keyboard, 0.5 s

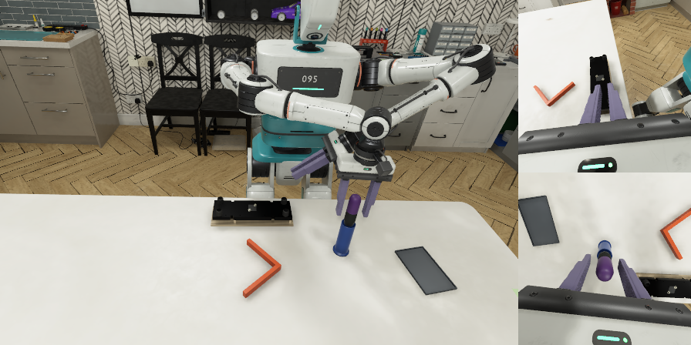R 272 556 614, 0 100 -1, -100 0 6, 60. L 136 552 775, -79 62 -3, -3 0 100, 14. Base. Camera 718, 2 58 81, 100 -4 0

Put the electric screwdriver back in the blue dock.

R> r85 s1
